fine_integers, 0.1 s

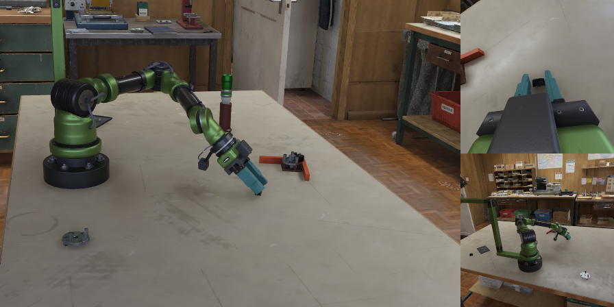R 443 -196 29, 63 -36 -69, -50 -87 0, 32. Camera -49 -1558 633, 27 90 -34, 96 -27 5
44320,-19606,2868,26249,-6940,11223,3223

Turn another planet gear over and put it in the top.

44386,-19507,2997,25664,-6819,12235,3223
